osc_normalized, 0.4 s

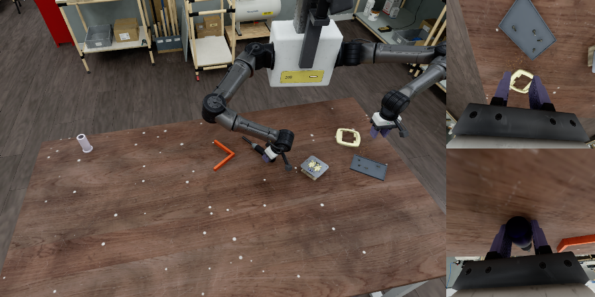R 429 -182 783, -29 -24 -93, 64 -77 0, 37. L 430 276 923, 0 0 -100, 9 -100 0, 35. Base. Camera 1288 -386 1824, -66 -1 -75, 1 100 -2

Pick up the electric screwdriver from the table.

[0.000, 0.000, 0.050, 0.000, 0.000, 0.000, 0.42, 0.034, 0.022, -0.082, -0.024, 0.037, 0.125, 0.81, 0.000, 0.000, 0.000]
